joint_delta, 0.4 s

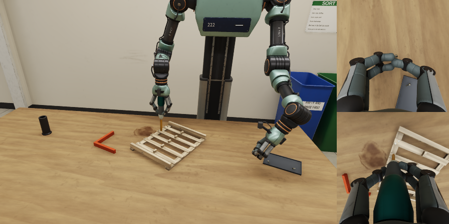R joints -20 18 118 16 -96 -74, 312 -302 131, 2 -1 -100, 13 99 -1, 21, tips 0 -20 145, 12 20 146, -12 17 146. L joints 22 2 53 35 -76 -22, 527 132 58, 4 -53 -85, -97 16 -15, 0, tips 0 6 128, 12 -5 129, -12 -4 129. Torso joints 864. Base. Camera 1306 -138 605, -90 -11 -43, -13 99 1

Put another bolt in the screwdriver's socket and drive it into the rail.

R499498492499505498485t500524489i500480492m500485494 L529478437559505824500t500499499i500500499m500501499 B500500500
